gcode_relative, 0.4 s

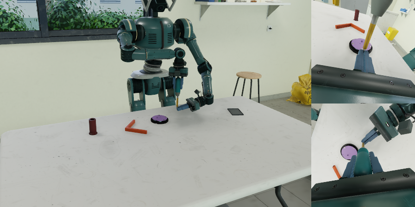R 426 -21 974, 0 0 -100, 63 77 0, 33. L 427 -9 830, -16 -96 -24, -99 16 2, 2. Base. Camera 1942 -876 1491, -85 40 -34, 42 91 1

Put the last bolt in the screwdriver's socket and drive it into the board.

T1 G91 G1 X0.2 Y0.0 Z-2.1 A0.0 B0.1 C-9.0 S15.3
T2 G91 G1 X0.0 Y0.1 Z0.5 A0.0 B0.0 C0.0 S0.0
